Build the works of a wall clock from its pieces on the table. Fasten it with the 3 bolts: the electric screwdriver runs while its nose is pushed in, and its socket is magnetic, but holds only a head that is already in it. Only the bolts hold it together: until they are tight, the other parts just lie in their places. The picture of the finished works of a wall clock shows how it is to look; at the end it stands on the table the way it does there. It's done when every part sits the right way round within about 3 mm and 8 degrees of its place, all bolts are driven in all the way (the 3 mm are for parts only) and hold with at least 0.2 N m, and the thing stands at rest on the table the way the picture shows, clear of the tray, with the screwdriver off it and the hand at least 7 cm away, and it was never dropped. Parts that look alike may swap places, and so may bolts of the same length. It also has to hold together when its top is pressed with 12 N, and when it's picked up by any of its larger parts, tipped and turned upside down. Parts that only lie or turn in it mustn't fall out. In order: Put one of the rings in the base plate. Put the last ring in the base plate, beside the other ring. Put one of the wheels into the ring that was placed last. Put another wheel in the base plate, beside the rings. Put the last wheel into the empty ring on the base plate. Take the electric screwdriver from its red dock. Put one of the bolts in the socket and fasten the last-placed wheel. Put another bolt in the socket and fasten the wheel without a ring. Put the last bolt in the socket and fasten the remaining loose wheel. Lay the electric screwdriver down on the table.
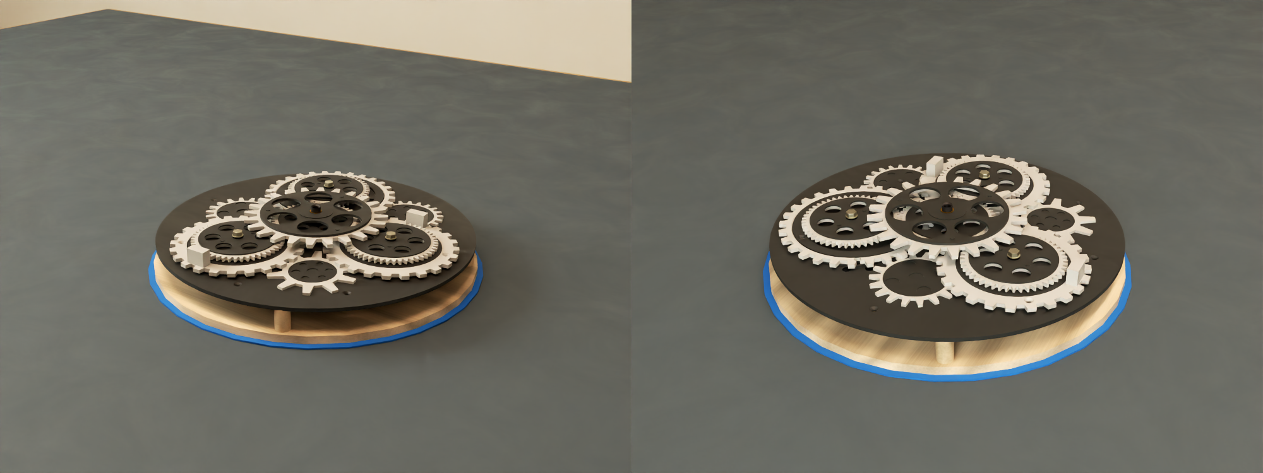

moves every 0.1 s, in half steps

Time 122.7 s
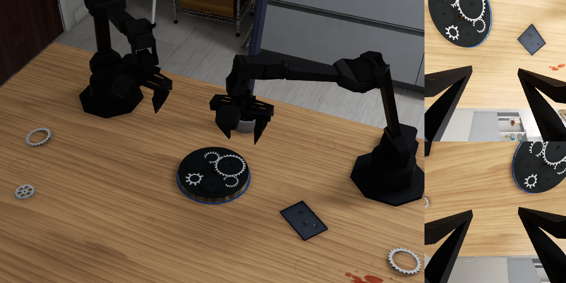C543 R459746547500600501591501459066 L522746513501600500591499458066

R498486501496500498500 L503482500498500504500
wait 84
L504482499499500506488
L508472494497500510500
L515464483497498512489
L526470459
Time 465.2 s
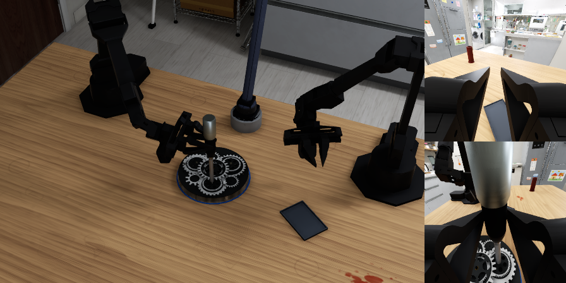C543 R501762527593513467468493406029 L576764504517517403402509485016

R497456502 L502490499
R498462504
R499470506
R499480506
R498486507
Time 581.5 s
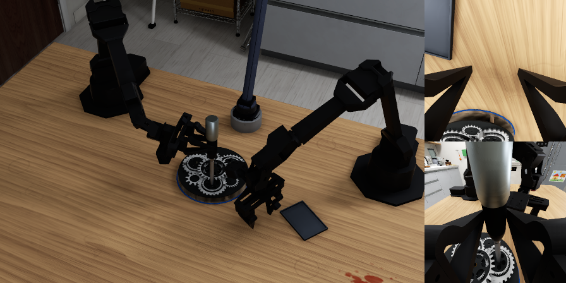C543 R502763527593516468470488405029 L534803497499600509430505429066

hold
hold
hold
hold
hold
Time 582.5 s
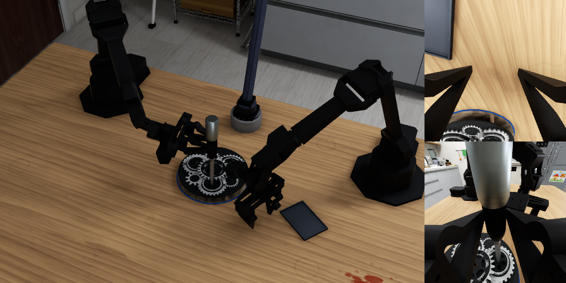C543 R502763527593516468470488405029 L534803497499600509430505429066

hold
hold
hold
hold
hold
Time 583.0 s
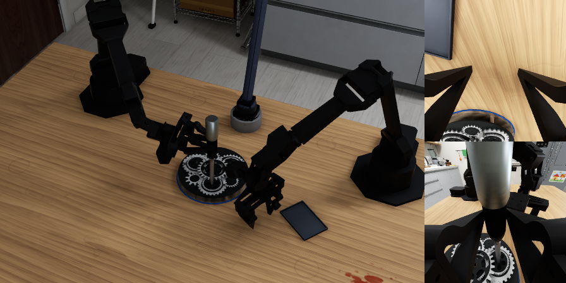C543 R502763527593516468470488405029 L534803497499600509430505429066

hold
R496436498
hold
hold
hold
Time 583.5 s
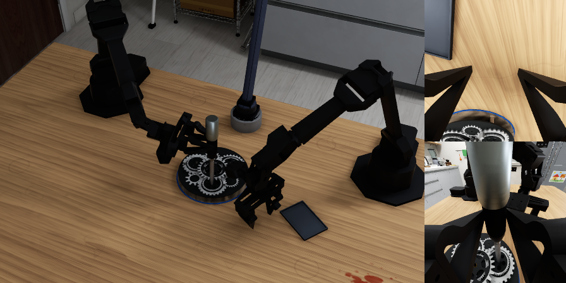C543 R502763527593516468470488405029 L534803497499600509430505429066

hold
hold
hold
hold
hold
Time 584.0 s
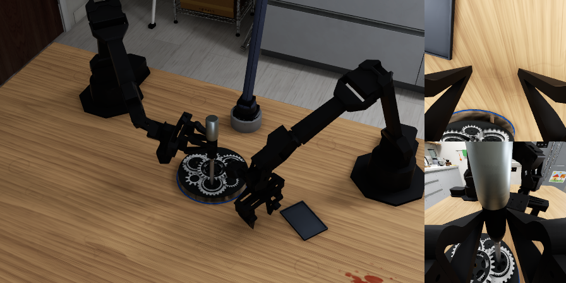C543 R502763527593516468470488405028 L534803497499600509430505429066

hold
hold
R493436498
R492436496
R492434496
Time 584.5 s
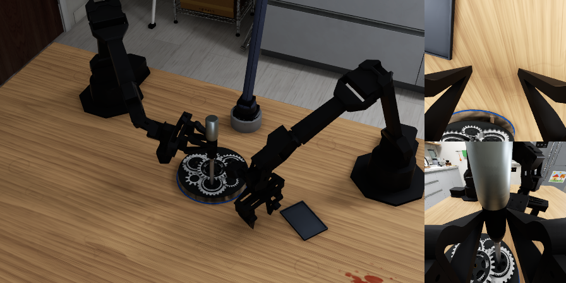C543 R502762527593515468469488405029 L534803497499600509430505429066

R493432495
hold
R493430495
hold
hold
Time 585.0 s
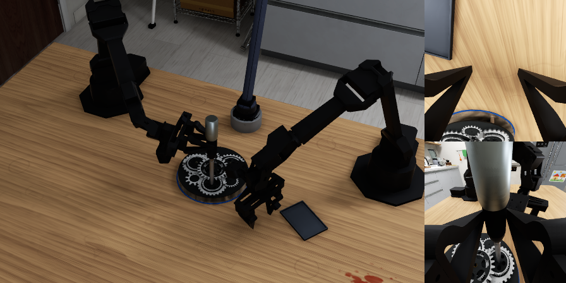C543 R502762527594516468470489405029 L534803497499600509430505429066

hold
hold
hold
hold
hold
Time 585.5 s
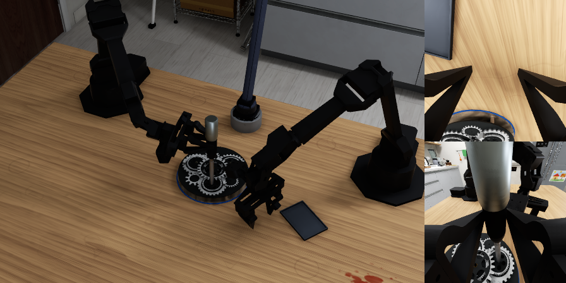C543 R502762527594516468470489405029 L534803497499600509430505429066

hold
hold
hold
hold
hold
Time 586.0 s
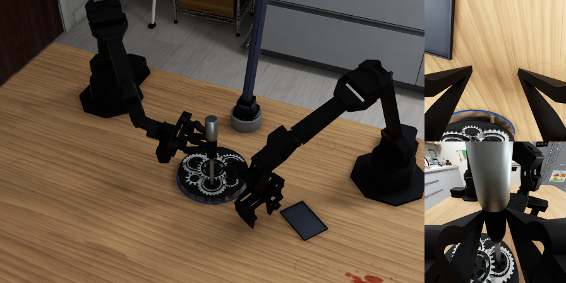C543 R502762527594516468470489405029 L534803497499600509430505429066

hold
hold
hold
hold
hold
